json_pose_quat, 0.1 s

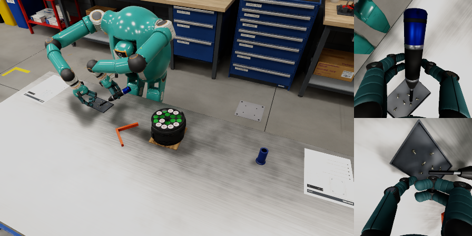R 422 -113 33, -19 27 -94, -54 78 33, 0, tips 0 0 146, 12 11 108, -12 11 109. L 320 28 81, -25 36 -90, 83 56 0, 28, tips 0 23 145, 12 -22 146, -12 -22 146. Base. Camera 1305 875 1007, -68 -31 -67, -41 91 -1
{"right": {"position": [0.422, -0.113, 0.033], "rotation": [0.052, 0.295, -0.941, -0.158], "gripper": 0.000, "thumb": [0.000, 0.000, 0.146], "index": [0.012, 0.011, 0.108], "middle": [-0.012, 0.011, 0.109]}, "left": {"position": [0.320, 0.028, 0.081], "rotation": [0.198, -0.456, -0.862, -0.103], "gripper": 0.028, "thumb": [0.000, 0.023, 0.145], "index": [0.012, -0.022, 0.146], "middle": [-0.012, -0.022, 0.146]}, "base": [0.000, 0.000, 0.000]}

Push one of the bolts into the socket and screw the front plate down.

{"right": {"position": [0.413, -0.106, 0.025], "rotation": [0.047, 0.291, -0.942, -0.158], "index": [0.012, 0.012, 0.109]}, "left": {"position": [0.323, 0.024, 0.077], "rotation": [0.194, -0.459, -0.861, -0.101], "gripper": 0.014, "thumb": [0.000, -0.001, 0.135], "index": [0.012, -0.003, 0.139], "middle": [-0.012, -0.003, 0.139]}}
